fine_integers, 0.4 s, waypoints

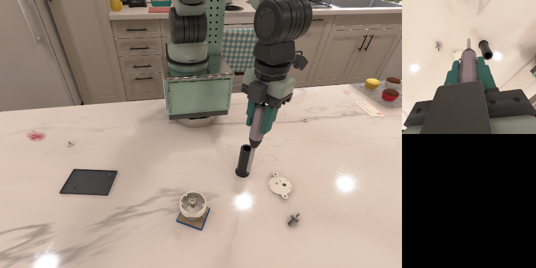R 449 73 276, 0 0 -100, -84 -54 0, 32. Camera 847 -150 596, -76 16 -63, 19 98 2
44897,7264,27556,-27511,15123,-14,3177

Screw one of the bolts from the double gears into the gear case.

48809,-8854,26661,-26128,17467,-20,1511
